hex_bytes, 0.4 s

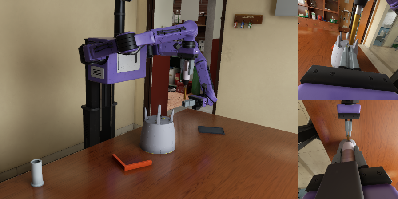R 202 251 1535, 0 100 0, 80 0 -60, 36. L 207 424 1537, -75 0 -66, -66 0 75, 3. Base. Camera 619, 1 26 97, 100 -4 0

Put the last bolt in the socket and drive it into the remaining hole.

7F27EF848800800800BC4800800800800800800F18800800800
